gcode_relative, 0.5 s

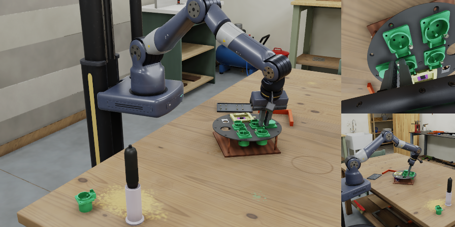R 583 -178 92, -17 29 -94, -88 -47 2, 8. Base. Camera 808 -1482 652, -37 85 -38, 92 39 -2

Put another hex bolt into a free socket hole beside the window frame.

G91 G1 X-30.9 Y68.4 Z15.4 A-14.5 B-4.7 C-1.2 S13.2
